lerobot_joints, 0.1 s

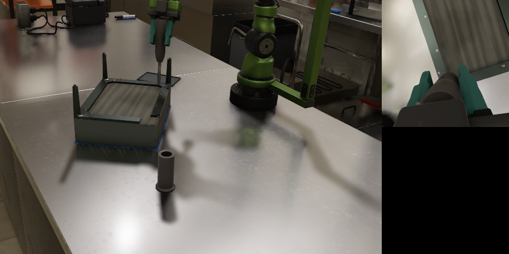R joints 12 -3 -14 115 8 72 -104, 345 -73 236, 31 31 -90, 70 -71 0, 37. Camera 977 1098 604, -49 -75 -44, -85 52 5
{"j1.pos": 12.1, "j2.pos": -2.6, "j3.pos": -14.4, "j4.pos": 115.3, "j5.pos": 7.7, "j6.pos": 72.3, "j7.pos": -103.6, "grip.pos": 39}

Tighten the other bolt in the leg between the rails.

{"j1.pos": 12.2, "j2.pos": -2.5, "j3.pos": -14.5, "j4.pos": 116.4, "j5.pos": 8.3, "j6.pos": 71.1, "j7.pos": -104.0, "grip.pos": 28}
